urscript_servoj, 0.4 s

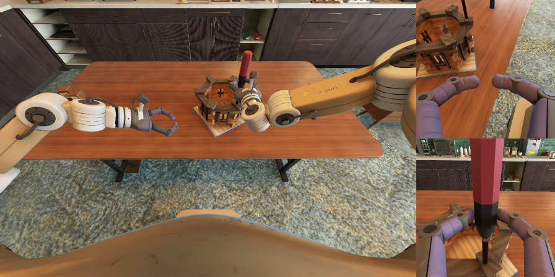R joints 97 17 -130 100 2 -78 -143, 605 -137 309, 99 1 -13, 0 -100 -3, 23, tips 0 -20 146, 0 19 146. L joints 42 48 -38 118 -55 -6 159, 421 113 268, 35 -79 -50, -91 -41 0, 15, tips 0 16 130, 0 -15 130. Torso joints 540. Base. Head 0 55. Camera 91 1 639, 57 0 -82, 0 -100 0
servoj([1.6912, 0.3037, -2.2621, 1.7535, 0.0391, -1.3625, -2.4945]) # right
rq_move(209) # right
set_thumb([0.000, -0.020, 0.146]) # right
set_index([0.000, 0.019, 0.146]) # right
servoj([0.7322, 0.8398, -0.6586, 2.0609, -0.9542, -0.0996, 2.7742]) # left
rq_move(225) # left
set_thumb([0.000, 0.016, 0.130]) # left
set_index([0.000, -0.015, 0.130]) # left
set_torso([0.540])
set_base([0.000, 0.000, 0.0000])
set_head([-0.0001, 0.9610])

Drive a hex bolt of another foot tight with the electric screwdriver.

servoj([1.6893, 0.2971, -2.2806, 1.7447, 0.0469, -1.3573, -2.4845]) # right
rq_move(239) # right
set_thumb([0.000, 0.005, 0.133]) # right
set_index([0.000, -0.018, 0.126]) # right
servoj([0.7358, 0.8389, -0.6586, 2.0591, -0.9567, -0.0990, 2.7757]) # left
set_head([0.0015, 0.9611])
